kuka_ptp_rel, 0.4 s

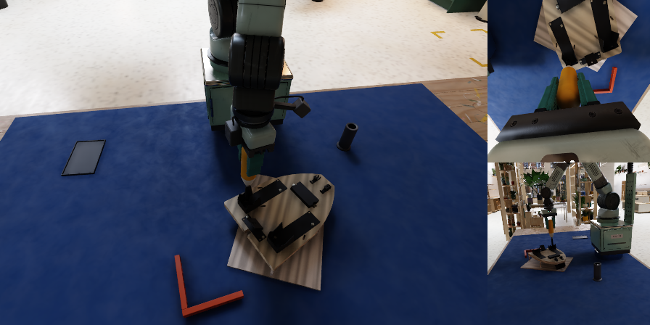R joints -13 26 -20 121 13 37 62, 393 -54 226, -3 -1 -100, 98 22 -3, 35. Camera 740 -129 633, -65 12 -75, 16 99 2

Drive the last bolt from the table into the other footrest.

PTP_REL {A1 1.02, A2 0.09, A3 0.32, A4 0.63, A5 0.45, A6 -0.35, A7 -1.22}
GRIP(0.3)
